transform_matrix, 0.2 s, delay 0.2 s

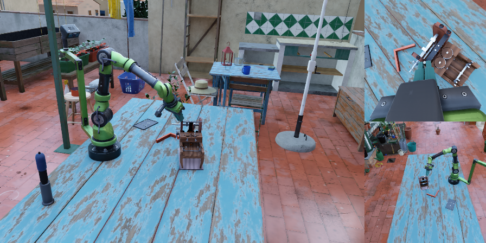R 333 -216 219, 55 18 -81, 24 -97 -5, 6. Camera -461 -1364 811, 53 75 -40, 83 -56 4
matrix: 0.796 0.245 0.553 0.333 0.172 -0.968 0.180 -0.216 0.580 -0.048 -0.813 0.219; gripper: 0.006

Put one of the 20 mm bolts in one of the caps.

matrix: 0.797 0.242 0.554 0.332 0.172 -0.969 0.176 -0.217 0.579 -0.045 -0.814 0.210; gripper: 0.000
